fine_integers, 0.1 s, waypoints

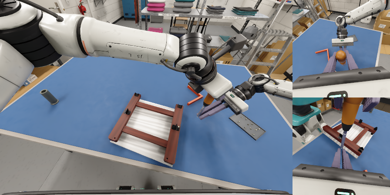R 419 -269 100, -20 75 -63, 97 25 -1, 8. L 420 -264 260, 25 -67 -70, -93 -36 1, 35. Base. Camera 148 -1 545, 66 0 -75, -1 -100 0
41877,-26899,10041,-14400,-18571,-6731,758,42015,-26356,25972,21026,-14432,8678,3494,0,0,0

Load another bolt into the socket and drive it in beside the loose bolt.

42132,-28535,10505,-14462,-18553,-6847,879,41501,-25406,26569,21028,-14426,8689,7,5,2,9
